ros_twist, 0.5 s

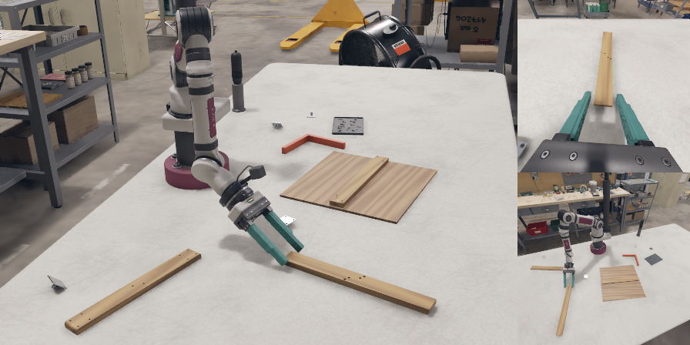R 345 -337 783, 77 -24 -59, -29 -96 0, 48. Camera 624 -1317 1419, -30 86 -41, 95 31 -4

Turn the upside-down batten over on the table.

twist: {linear: {x: -0.001, y: 0.000, z: -0.013}, angular: {x: 0.00, y: 0.00, z: 0.00}}
gripper: {position: 0.048}
